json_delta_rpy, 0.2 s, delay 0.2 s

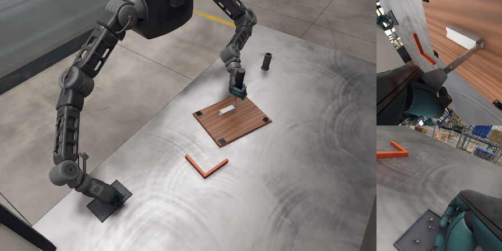R 420 -672 18, -8 25 -97, 96 29 -1, 6, tips 17 32 106, 18 62 108, 7 44 74, -10 40 66. L 531 22 134, 96 8 -26, 1 94 34, 0, tips 36 -64 102, 20 -34 73, 6 -34 72, -9 -30 68. Base. Camera 936 -801 962, -45 47 -76, 72 69 0

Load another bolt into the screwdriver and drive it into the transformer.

{"right": {"grip": 0.07}, "left": {"position": {"x": 0.7, "y": -0.2, "z": -2.6}}}
